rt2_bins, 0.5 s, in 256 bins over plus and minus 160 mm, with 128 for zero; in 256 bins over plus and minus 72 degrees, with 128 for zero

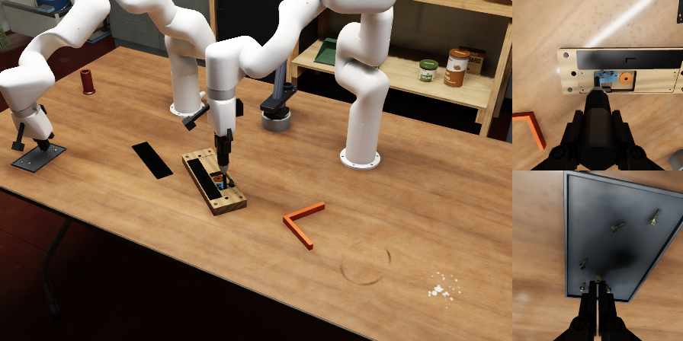R 521 -565 47, -25 -5 -97, 21 -98 0, 2. L 423 49 183, 1 -1 -100, -62 -79 1, 30. Camera 1548 773 1049, -71 -39 -58, -48 88 0

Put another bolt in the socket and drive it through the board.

0 128 128 128 128 128 128 255 128 128 128 128 128 128 255
